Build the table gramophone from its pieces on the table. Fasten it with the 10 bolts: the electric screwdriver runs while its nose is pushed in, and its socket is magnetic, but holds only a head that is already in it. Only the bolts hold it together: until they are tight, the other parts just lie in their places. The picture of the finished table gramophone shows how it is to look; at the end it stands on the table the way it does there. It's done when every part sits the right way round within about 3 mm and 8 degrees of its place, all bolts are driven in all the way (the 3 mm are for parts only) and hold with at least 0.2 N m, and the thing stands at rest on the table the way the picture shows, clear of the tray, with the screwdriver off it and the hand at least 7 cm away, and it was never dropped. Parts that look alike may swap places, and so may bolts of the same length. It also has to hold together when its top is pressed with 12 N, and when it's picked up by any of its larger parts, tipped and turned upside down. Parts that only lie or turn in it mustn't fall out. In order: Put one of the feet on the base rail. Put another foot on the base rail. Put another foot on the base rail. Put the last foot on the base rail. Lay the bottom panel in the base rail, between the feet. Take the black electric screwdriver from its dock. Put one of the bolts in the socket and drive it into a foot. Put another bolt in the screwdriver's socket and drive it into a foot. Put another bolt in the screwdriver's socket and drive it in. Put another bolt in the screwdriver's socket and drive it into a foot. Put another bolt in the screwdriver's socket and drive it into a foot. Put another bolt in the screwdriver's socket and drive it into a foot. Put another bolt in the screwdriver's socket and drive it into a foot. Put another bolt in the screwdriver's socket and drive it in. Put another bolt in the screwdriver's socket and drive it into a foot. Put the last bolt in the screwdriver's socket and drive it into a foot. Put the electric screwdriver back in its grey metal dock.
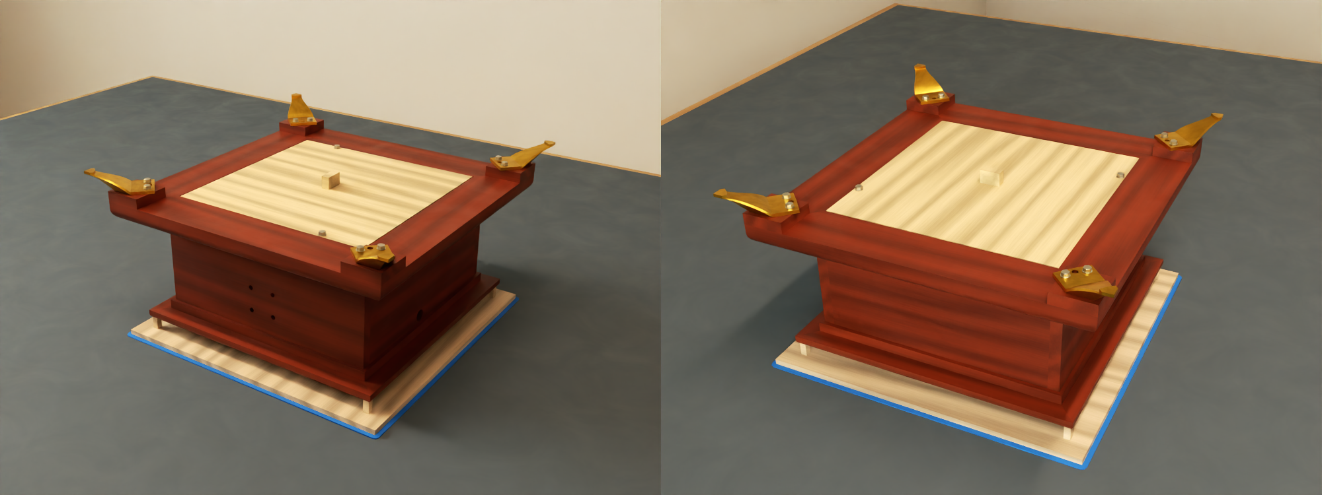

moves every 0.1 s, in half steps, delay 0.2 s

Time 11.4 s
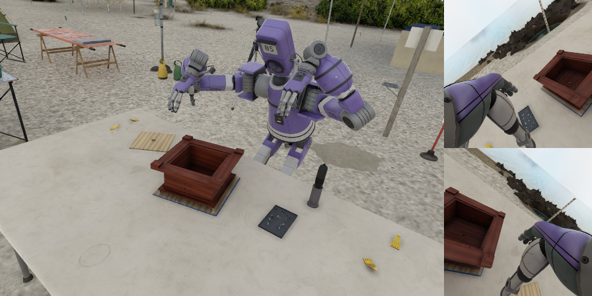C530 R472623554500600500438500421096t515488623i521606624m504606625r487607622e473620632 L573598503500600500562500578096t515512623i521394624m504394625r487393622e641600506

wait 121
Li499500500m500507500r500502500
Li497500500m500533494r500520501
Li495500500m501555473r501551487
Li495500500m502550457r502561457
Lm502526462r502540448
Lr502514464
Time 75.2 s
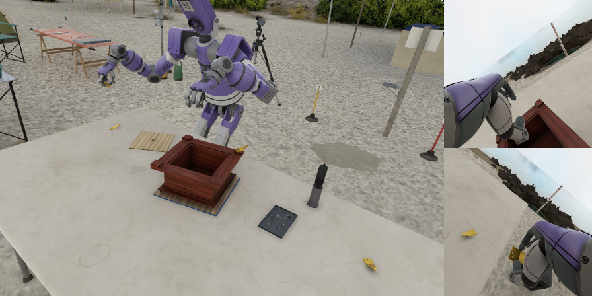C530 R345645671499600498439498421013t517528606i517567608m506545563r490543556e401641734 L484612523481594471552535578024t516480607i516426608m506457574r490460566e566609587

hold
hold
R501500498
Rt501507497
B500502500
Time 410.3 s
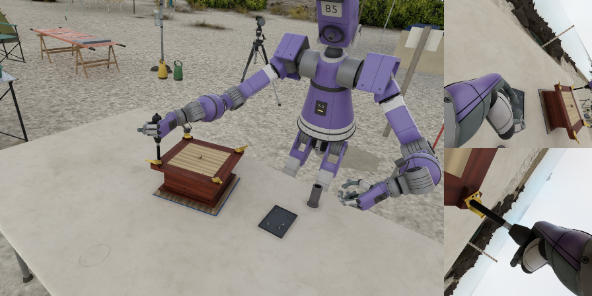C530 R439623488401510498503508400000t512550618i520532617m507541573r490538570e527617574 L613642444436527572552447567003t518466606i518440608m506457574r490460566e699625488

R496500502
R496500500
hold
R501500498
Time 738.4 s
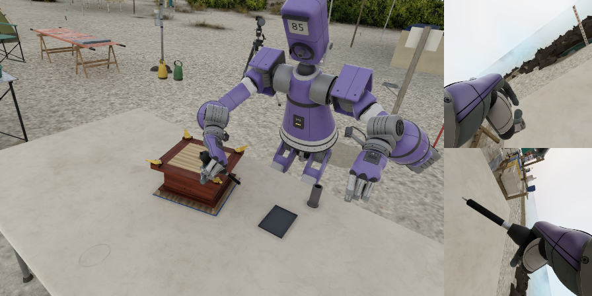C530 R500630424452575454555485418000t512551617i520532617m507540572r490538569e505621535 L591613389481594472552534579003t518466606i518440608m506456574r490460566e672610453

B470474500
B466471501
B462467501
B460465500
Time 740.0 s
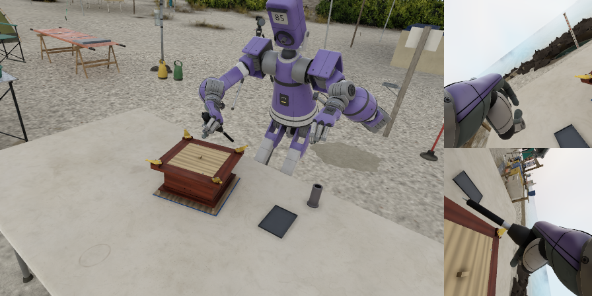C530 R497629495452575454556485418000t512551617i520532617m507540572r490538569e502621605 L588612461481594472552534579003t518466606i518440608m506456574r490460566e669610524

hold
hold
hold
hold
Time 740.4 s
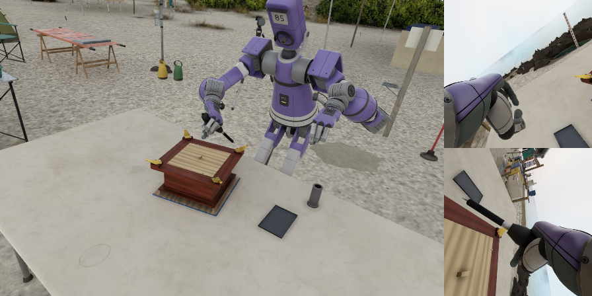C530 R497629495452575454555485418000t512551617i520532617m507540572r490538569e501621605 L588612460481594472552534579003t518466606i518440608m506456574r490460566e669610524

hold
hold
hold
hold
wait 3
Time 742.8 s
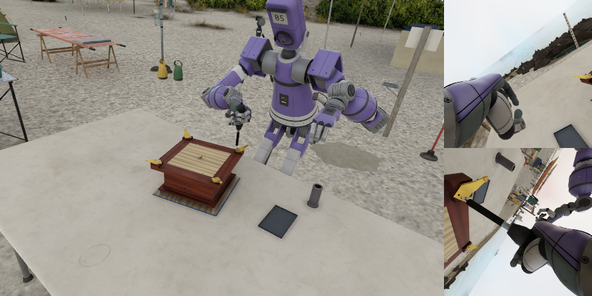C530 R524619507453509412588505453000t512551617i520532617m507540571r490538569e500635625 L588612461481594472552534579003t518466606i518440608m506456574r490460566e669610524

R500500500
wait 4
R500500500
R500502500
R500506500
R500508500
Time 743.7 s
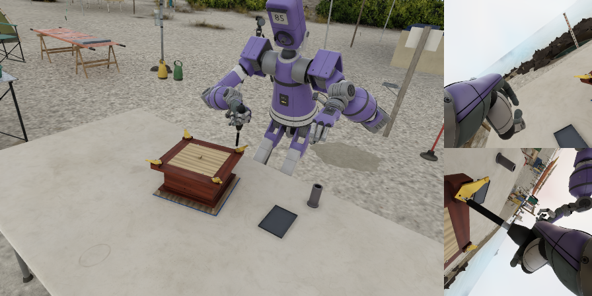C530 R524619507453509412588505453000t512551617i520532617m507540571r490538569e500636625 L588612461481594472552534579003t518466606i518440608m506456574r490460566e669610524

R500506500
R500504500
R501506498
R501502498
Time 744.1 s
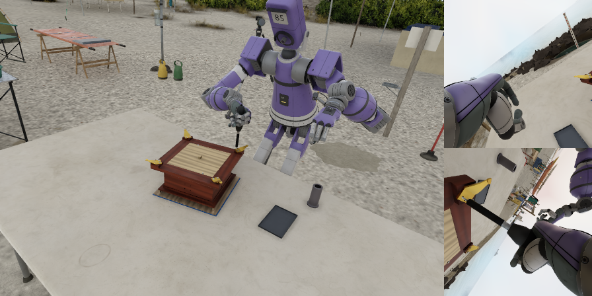C530 R524621507453509412588505453000t512551617i520532617m507540571r490538569e501636625 L588612461481594472552534579003t518466606i518440608m506456574r490460566e669610524

hold
R502500501
R502502501
R501502503
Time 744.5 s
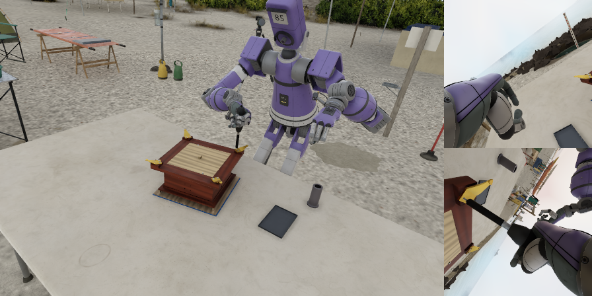C530 R525622507453509412588505453000t512551617i520532617m507540572r490538569e501636625 L588612461481594472552534579003t518466606i518440608m506456574r490460566e669610524

R500502504
R496502502
R496504500
R498504496
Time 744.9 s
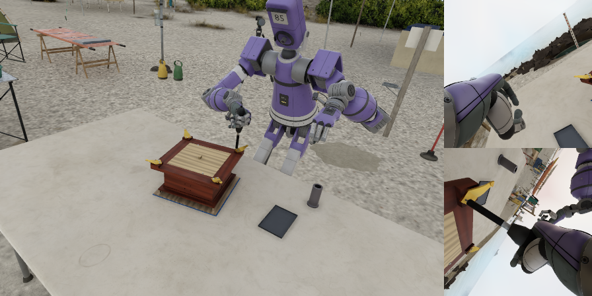C530 R525622508453509412588505453000t512551617i520532617m507540571r490538569e501637626 L588612461481594472552534579003t518466606i518440608m506456574r490460566e669610524

R500504496
R502504497
R502504497
R503502499
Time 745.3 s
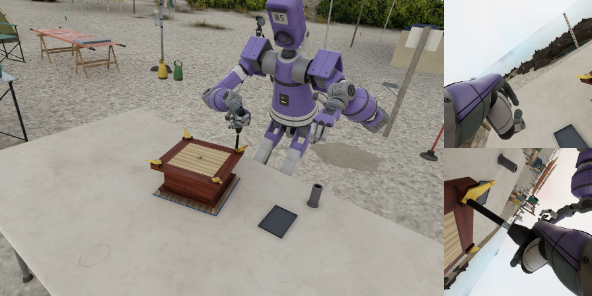C530 R524623507453509412588504453000t512551617i520532617m507540571r490538569e501637626 L588612461481594472552534579003t518466606i518440608m506456574r490460566e669610524

R503502502
R502502504
R500502504
R497500505
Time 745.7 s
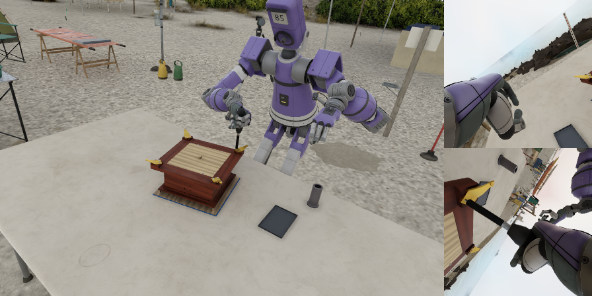C530 R525623507453510412588505453000t512551617i520532617m506540571r490538569e501637625 L588612461481594472552534579003t518466606i518440608m506456574r490460566e669610524

R496500502
R497502498r500501496
R498502496
R501500498
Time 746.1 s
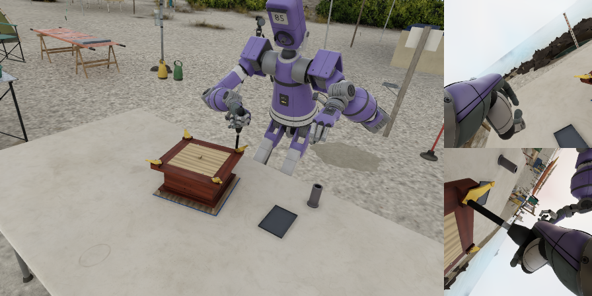C530 R524622507453509412588505453000t512551617i520532617m506540571r490538569e501637626 L588612461481594472552534579003t518466606i518440608m506456574r490460566e669610524

R503500499
hold
hold
hold
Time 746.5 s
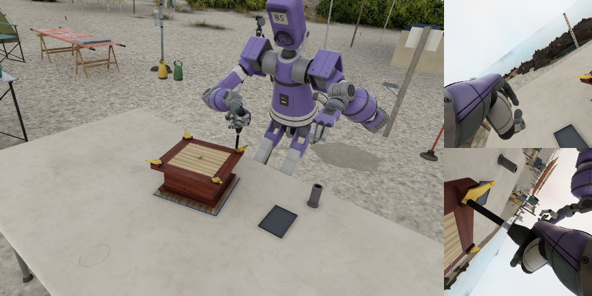C530 R524623507452510413588505453000t512551617i520532617m506540571r490538569e501637626 L588612461481594472552534579003t518466606i518440608m506456574r490460566e669610524

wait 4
R500504500
R500508500
R500512500
R500512500
R500512500
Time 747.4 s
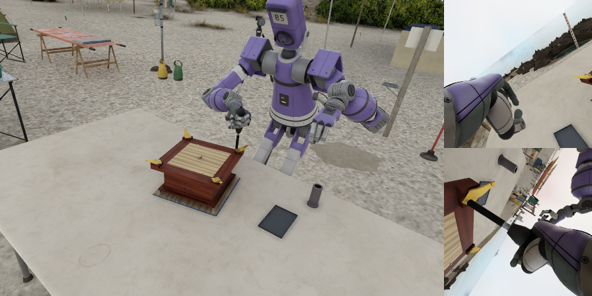C530 R524623507453509412588505453000t512551617i520532617m506540571r490538569e501637626 L588612461481594472552534579003t518466606i518440608m506456574r490460566e669610524

R500512500
R500512500
hold
hold
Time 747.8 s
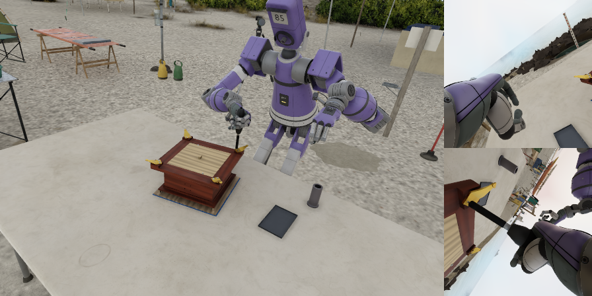C530 R525624507453510412588505453000t512551617i520532617m506540571r490538568e501637626 L588612461481594472552534579003t518466606i518440608m506456574r490460566e669610524

hold
hold
hold
hold
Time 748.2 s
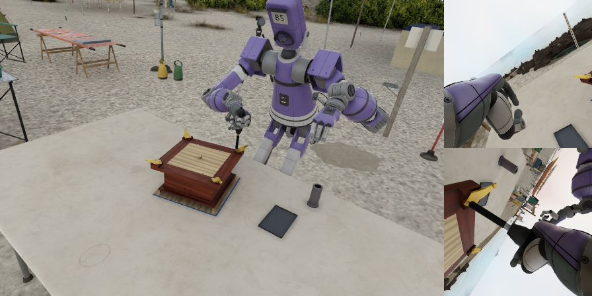C530 R525624507453510412588505453000t512551617i520532617m506540571r490538568e501637626 L588612461481594472552534579003t518466606i518440608m506456574r490460566e669610524

R498510499
hold
R500510500
hold
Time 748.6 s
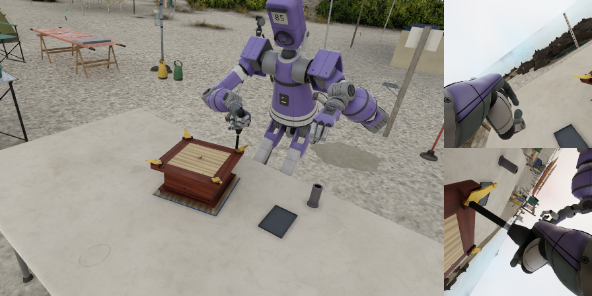C530 R525624507453510412588505453000t512551617i520532617m506540571r490538568e501637626 L588612461481594472552534579003t518466606i518440608m506456574r490460566e669610524

R500510500
hold
hold
R500510500
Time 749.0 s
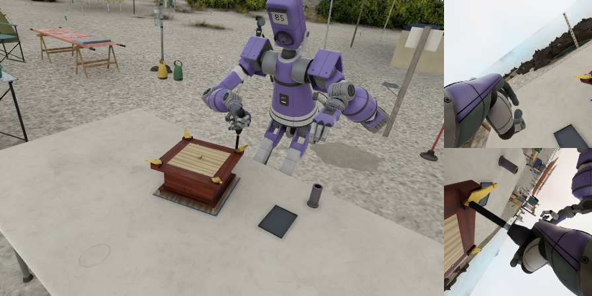C530 R525624507453510412588505453000t512551617i520532617m506540571r490538568e501637626 L588612461481594472552534579003t518466606i518440608m506456574r490460566e669610524

hold
hold
R500510500
hold
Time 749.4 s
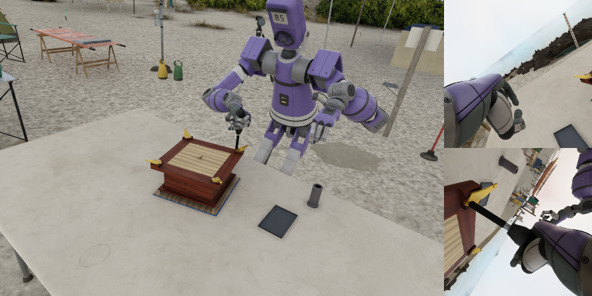C530 R525624507453510412588505453000t512551617i520532617m506540571r490538568e501637626 L588612461481594472552534579003t518466606i518440608m506456574r490460566e669610524

hold
R498510499
hold
R500510500
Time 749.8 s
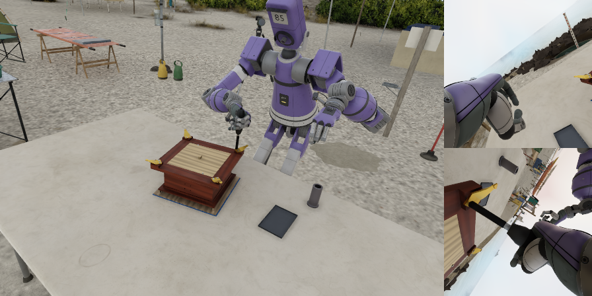C530 R525624507453510412588505453000t512551617i520532617m506540571r490538568e501637626 L588612461481594472552534579003t518466606i518440608m506456574r490460566e669610524

R500510500
hold
hold
R500510500
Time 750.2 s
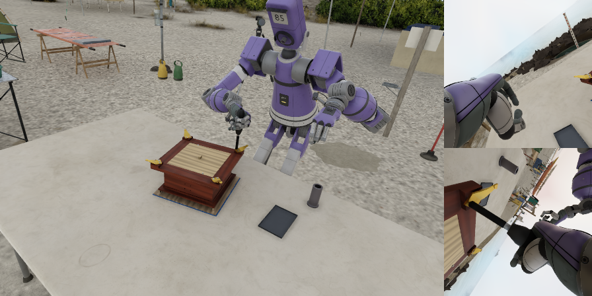C530 R525624507453510412588505453000t512551617i520532617m506540571r490538568e501637626 L588612461481594472552534579003t518466606i518440608m506456574r490460566e669610524

hold
hold
R500510500
hold
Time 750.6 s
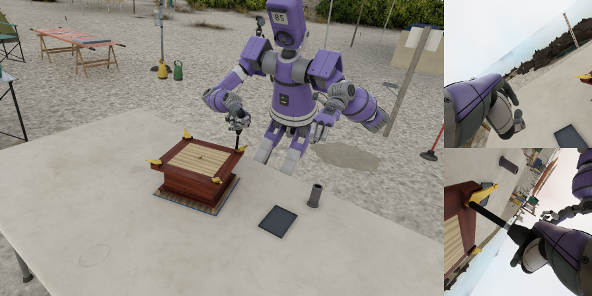C530 R525625507453510412588505453000t512551617i520532617m506540571r490538568e501637626 L588612461481594472552534579003t518466606i518440608m506456574r490460566e669610524

hold
R498510499
hold
R500510500
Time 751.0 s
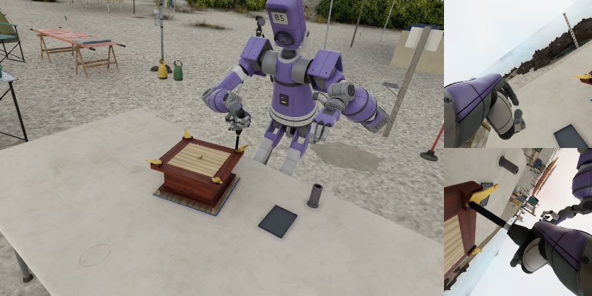C530 R525625507453510412588505453000t512551617i520532617m506540571r490538568e501637626 L588612461481594472552534579003t518466606i518440608m506456574r490460566e669610524

R500510500
hold
Rm500500496
hold
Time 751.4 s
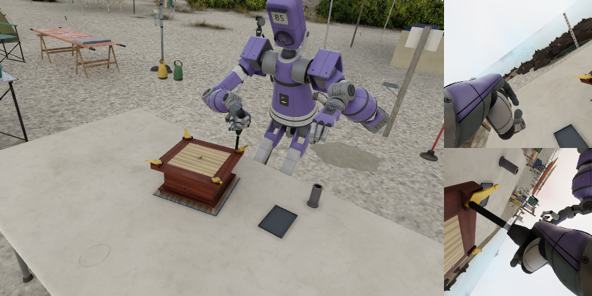C530 R525625507453510412588505453000t512551617i520532617m506540571r490539568e501637626 L588612461481594472552534579003t518466606i518440608m506456574r490460566e669610524

hold
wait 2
Re470468504
hold
R498502499
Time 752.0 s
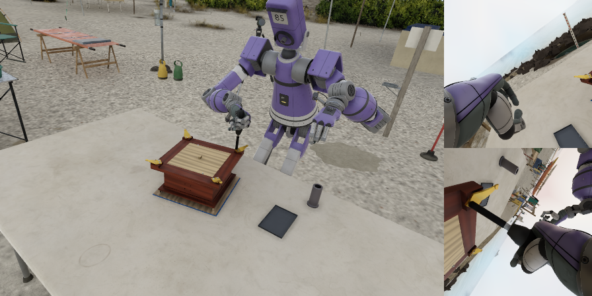C530 R525625507453510412588505453000t512551617i520532617m506540571r490539568e501637626 L588612461481594472552534579003t518466606i518440608m506456574r490460566e669610524

R500494500
R500486500
R500482500
R500474500
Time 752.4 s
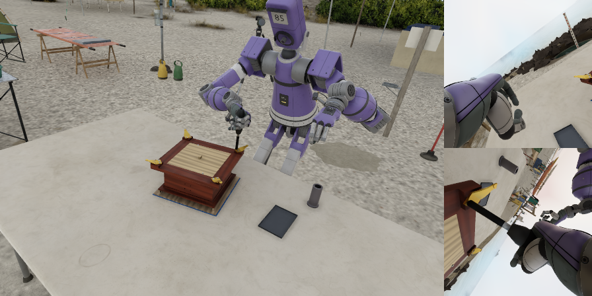C530 R525624507453510412588505453000t512551617i520532617m506540571r490539568e497632626 L588612461481594472552534579003t518466606i518440608m506456574r490460566e669610524

R500476500
hold
R500496500
hold
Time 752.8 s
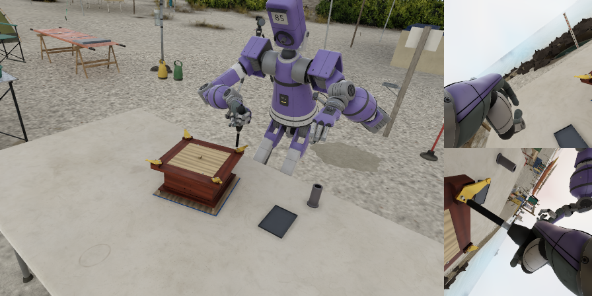C530 R525620507453509412588505453000t512551617i520532617m506540571r490539568e496630625 L588612461481594472552534579003t518466606i518440608m506456574r490460566e669610524

R499498502
hold
hold
hold
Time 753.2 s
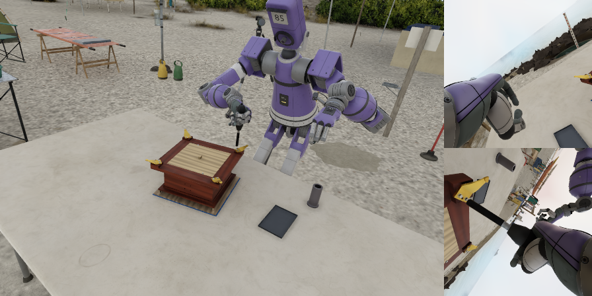C530 R525619507453509412588505453000t512551617i520532617m506540571r490539568e496630625 L588612461481594472552534579003t518466606i518440608m506456574r490460566e669610524

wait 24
R500490500
R502472501
R506448501501496498500
R514428503501490498500
R538430501503484499500
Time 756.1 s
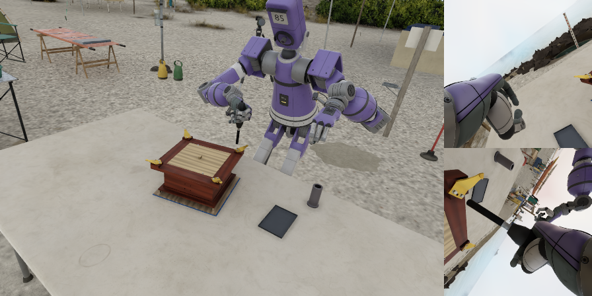C530 R525615507453509412588505453000t512551617i520532617m506540571r490539568e495629624 L588612461481594472552534579003t518466606i518440608m506456574r490460566e669610524

R572452495503482499500
R595488492503480499500
R596522493500480500500
R587548497500480500500
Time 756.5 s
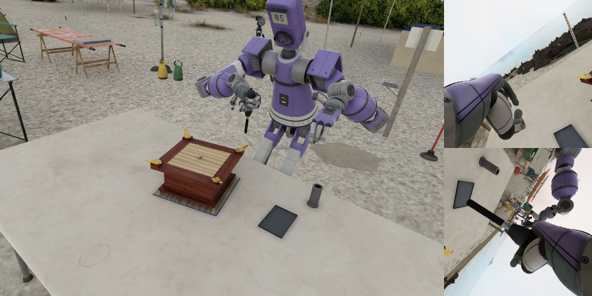C530 R536603507463509407593505464000t512551617i520532617m506540571r490539568e492619618 L588612461481594472552534579003t518466606i518440608m506456574r490460566e669610524

R573568498501482498500
R564578497501482498500
R558574499501484498500
R548562497502486501500i502492495
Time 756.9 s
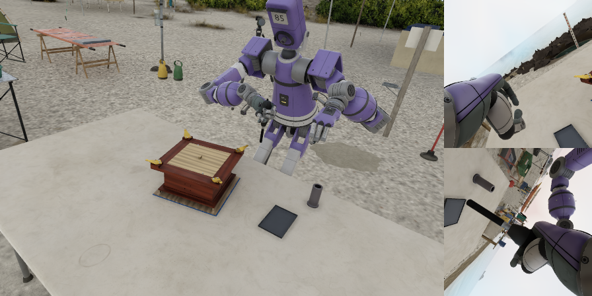C530 R555615505477509403597504477000t512551617i520532617m506540571r490539568e498625613 L588612461481594472552534579003t518466606i518440608m506456574r490460566e669610524

R534542497502490501500
R518524497i502491494
hold
hold
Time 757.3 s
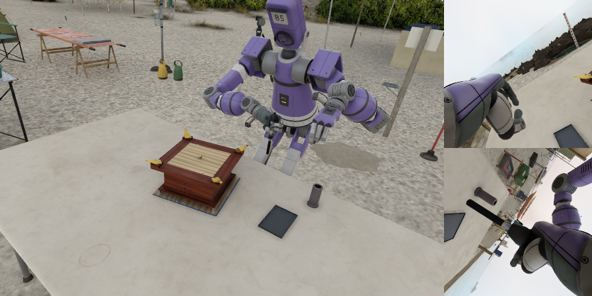C530 R564627505485509402599505485000t512551617i520532617m506540571r490539568e503631613 L588612461481594472552534579003t518466606i518440608m506456574r490460566e669610524

hold
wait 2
B500502500
B500506500
B500511500
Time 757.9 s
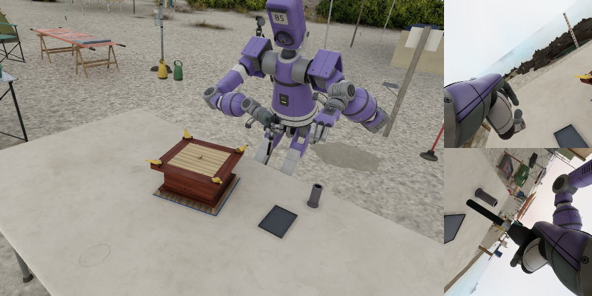C530 R564628504485510402599505486000t512551617i520532617m506540571r490539568e503632613 L588612461481594472552534579003t518466606i518440608m506456574r490460566e669610524

B500516500
B500520500
B500524500
B500528500
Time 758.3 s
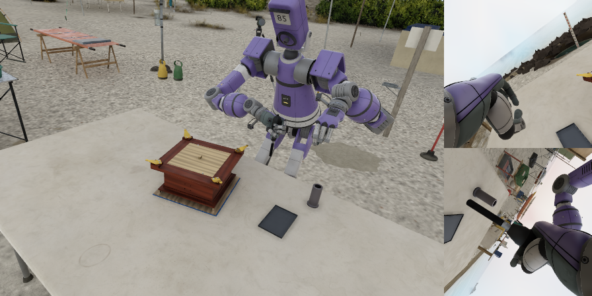C530 R567628502485509402599504486000t512551617i520532617m506540571r490539568e507632610 L591612458481594472552534579003t518466606i518440608m506456574r490460566e672610521

B499531500
B499534499
B500536499
B500536500
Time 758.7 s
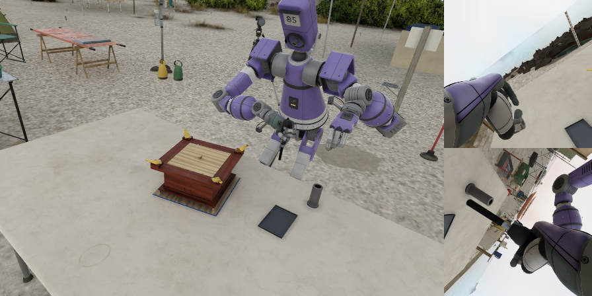C530 R577628495485510402599505486000t512551617i520532617m506540571r490539568e516632603 L600612451481594472552534579003t518466606i518440608m506456574r490460566e681610514

R500500500 B500537500
B500537500
B500536500
B499534500
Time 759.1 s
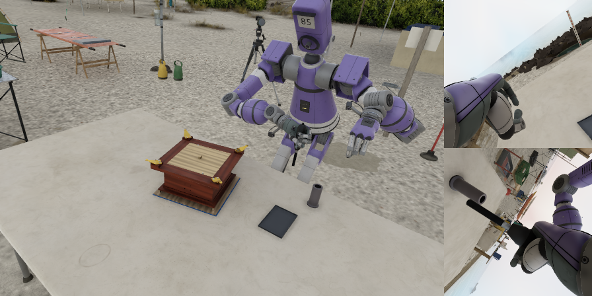C530 R589628485485510402599505485000t512551617i520532617m506540571r490539568e529632593 L613612441481594472552534579003t518466606i518440608m506456574r490460566e694610504

B499532500
B500529500
B500526499
B500522499
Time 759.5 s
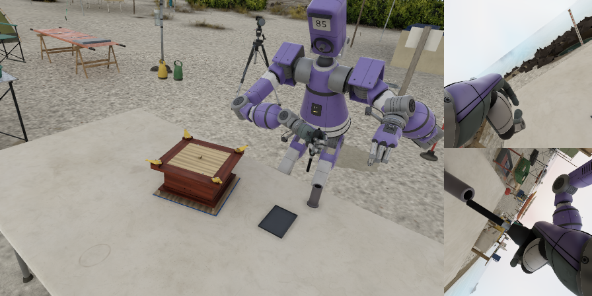C530 R602628476485510402599505485000t512551617i520532617m506540571r490539568e541632584 L625612432481594472552534579003t518466606i518440608m506456574r490460566e706610495

B500518500
B500514500
B500508500
hold
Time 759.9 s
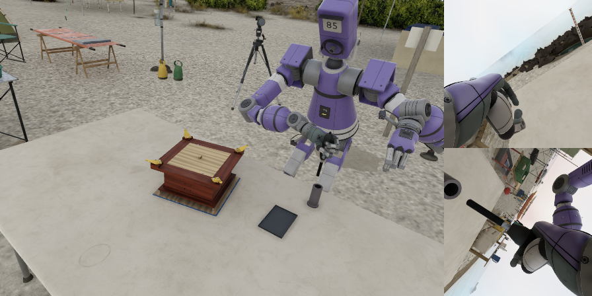C530 R609628470485510402599505485000t512551617i520532617m506540571r490539568e549632578 L633612426481594472552534578003t518466606i518440608m506456574r490460566e714610489

hold
hold
hold
hold
